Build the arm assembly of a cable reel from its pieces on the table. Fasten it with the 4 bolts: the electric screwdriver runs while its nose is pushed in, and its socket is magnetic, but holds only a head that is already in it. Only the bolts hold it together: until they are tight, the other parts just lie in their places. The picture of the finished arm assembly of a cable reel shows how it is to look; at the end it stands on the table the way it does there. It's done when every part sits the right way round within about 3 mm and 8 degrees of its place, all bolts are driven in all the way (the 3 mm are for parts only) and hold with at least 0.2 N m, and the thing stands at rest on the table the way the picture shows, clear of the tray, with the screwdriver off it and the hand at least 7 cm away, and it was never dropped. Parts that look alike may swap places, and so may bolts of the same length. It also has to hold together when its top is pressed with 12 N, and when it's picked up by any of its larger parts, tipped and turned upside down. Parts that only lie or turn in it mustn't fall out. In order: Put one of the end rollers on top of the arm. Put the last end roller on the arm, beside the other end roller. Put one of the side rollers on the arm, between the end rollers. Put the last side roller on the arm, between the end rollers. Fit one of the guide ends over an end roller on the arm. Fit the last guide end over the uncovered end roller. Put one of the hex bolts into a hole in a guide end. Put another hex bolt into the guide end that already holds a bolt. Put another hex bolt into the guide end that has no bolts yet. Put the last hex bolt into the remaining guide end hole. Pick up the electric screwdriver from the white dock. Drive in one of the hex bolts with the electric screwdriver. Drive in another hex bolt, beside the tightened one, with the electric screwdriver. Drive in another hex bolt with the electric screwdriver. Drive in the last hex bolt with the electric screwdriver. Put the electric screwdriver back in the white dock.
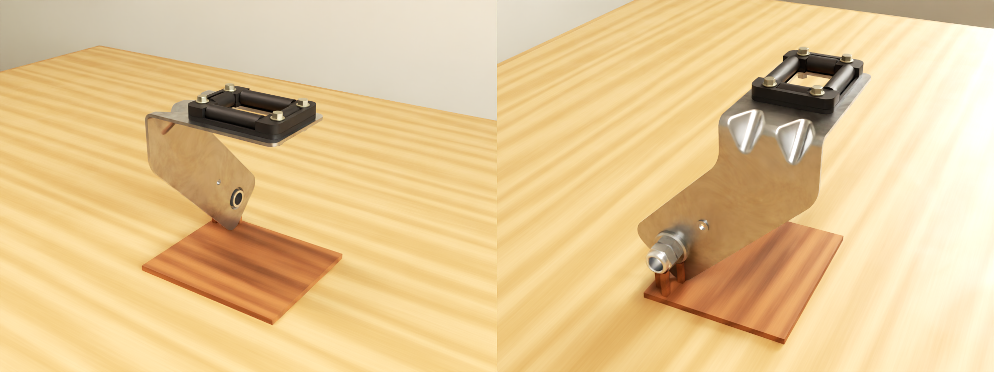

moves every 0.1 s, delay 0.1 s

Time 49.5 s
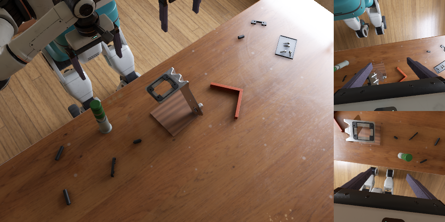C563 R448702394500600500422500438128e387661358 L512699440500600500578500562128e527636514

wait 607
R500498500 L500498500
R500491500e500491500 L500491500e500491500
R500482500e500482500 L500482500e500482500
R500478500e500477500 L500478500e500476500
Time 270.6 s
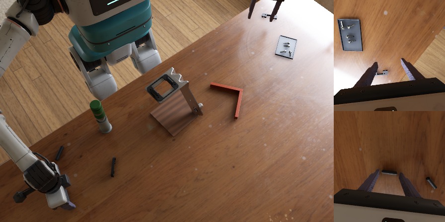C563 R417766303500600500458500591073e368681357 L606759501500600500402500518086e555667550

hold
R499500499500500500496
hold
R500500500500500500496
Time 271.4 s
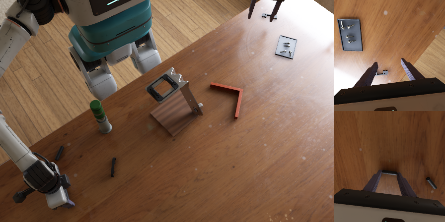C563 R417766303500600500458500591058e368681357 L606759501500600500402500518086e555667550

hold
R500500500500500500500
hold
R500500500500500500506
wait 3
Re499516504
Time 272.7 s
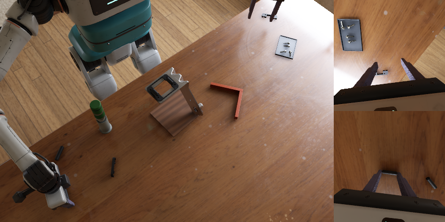C563 R417766303500600500459500591057e368685358 L606759501500600500402500518086e555667550

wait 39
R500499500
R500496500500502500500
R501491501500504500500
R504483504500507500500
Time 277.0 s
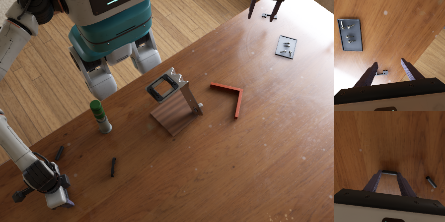C563 R417765303500600500461500592057e368685358 L606759501500600500402500518086e555667550

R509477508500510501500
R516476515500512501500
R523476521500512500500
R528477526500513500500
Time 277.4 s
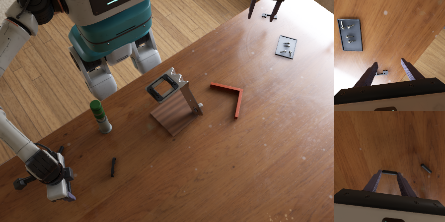C563 R422755308499600499476500597057e367682358 L606759501500600500402500518086e555667550

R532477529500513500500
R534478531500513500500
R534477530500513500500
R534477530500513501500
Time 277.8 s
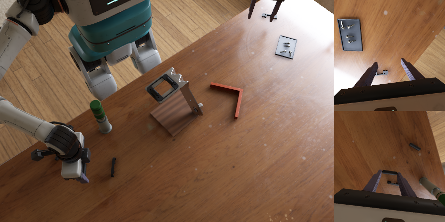C563 R436745321499600498495501600057e369681357 L606759501500600500402500518086e555667550

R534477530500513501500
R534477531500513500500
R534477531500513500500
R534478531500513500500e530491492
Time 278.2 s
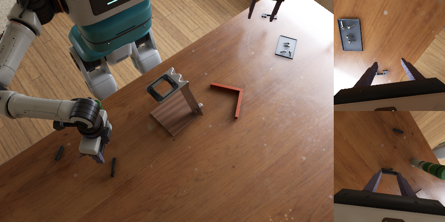C563 R451734334497600498515502599057e379680353 L606759501500600500402500518086e555667550

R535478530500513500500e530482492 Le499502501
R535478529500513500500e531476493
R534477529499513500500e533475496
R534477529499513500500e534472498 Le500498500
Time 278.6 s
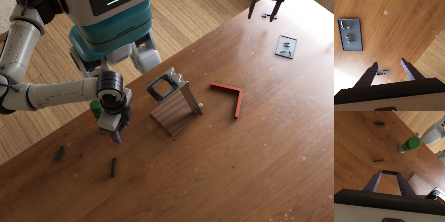C563 R466724347496600498534504594057e393673350 L607759501500600500402500518086e555668550

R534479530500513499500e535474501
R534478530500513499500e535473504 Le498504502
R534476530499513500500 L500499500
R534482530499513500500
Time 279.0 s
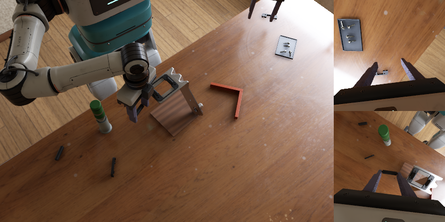C563 R481714360496600497552505585057e409661350 L606759501500600500402500518086e555668550

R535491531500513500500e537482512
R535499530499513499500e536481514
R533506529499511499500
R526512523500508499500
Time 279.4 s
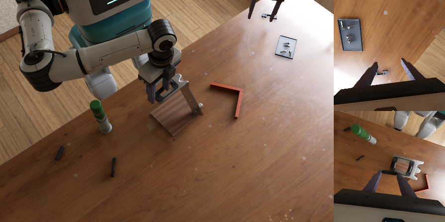C563 R496711374495600496568506573057e426652355 L606759501500600500402500518086e555667550

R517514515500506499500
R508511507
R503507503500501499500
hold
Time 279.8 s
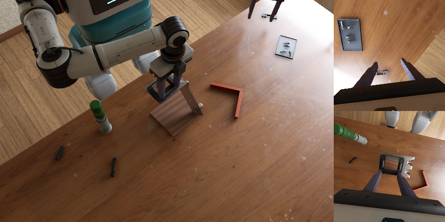C563 R503716380495600497573506568057e435654358 L606759501500600500402500518086e555667550

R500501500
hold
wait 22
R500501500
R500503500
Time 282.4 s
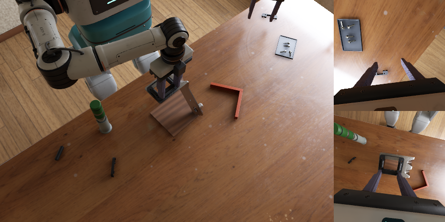C563 R503717380495600497573506568057e435654358 L606759501500600500402500518086e555667550

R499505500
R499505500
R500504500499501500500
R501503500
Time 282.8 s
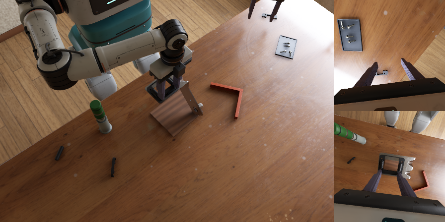C563 R503719380495600497574506567057e435655358 L606759501500600500402500518086e555667550

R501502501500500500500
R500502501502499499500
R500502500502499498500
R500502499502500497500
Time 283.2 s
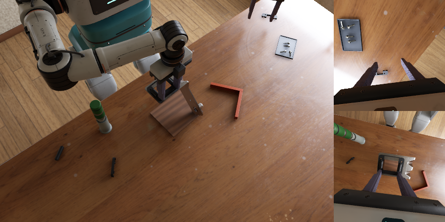C563 R503720380496600498573504568057e435656358 L606759501500600500402500518086e555667550

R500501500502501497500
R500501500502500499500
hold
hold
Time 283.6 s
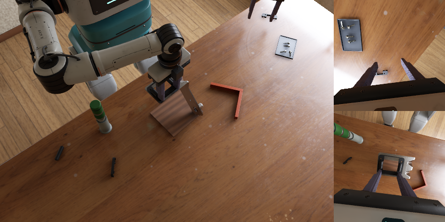C563 R503720380499600500574500568057e432657357 L606759501500600500402500518086e555667550

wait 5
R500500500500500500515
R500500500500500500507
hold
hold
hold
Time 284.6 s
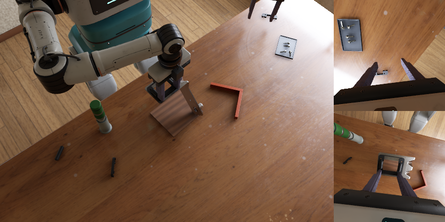C563 R503720380499600500574500568058e432657357 L606759501500600500402500518086e555667550

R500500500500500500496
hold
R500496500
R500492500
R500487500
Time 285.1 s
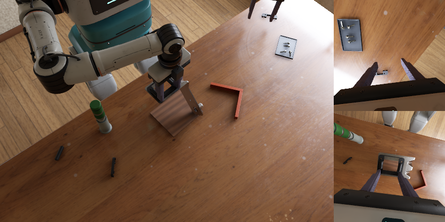C563 R503720380499600500574500568067e432657357 L606759501500600500402500518086e555667550

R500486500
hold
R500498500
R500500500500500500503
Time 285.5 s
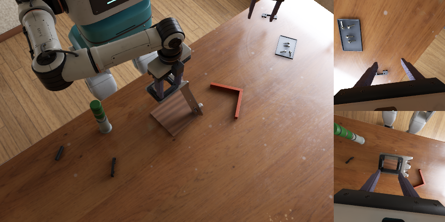C563 R503715380499600500574500568067e432654357 L606759501500600500402500518086e555667550

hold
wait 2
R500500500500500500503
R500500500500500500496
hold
